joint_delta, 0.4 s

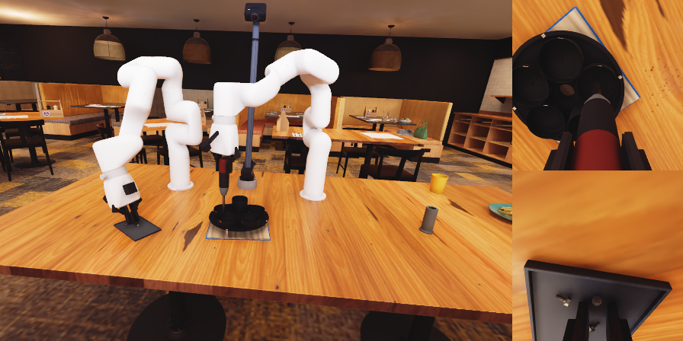R joints -13 9 2 145 43 30 -119, 449 -365 32, 12 33 -94, -94 35 1, 14. L joints 78 4 -28 114 3 62 18, 372 -47 221, 0 -1 -100, -50 -86 1, 37. Camera 1243 126 488, -95 -6 -30, -8 100 4

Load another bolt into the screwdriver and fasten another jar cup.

R500506501499505496495486 L500505500501500501500463
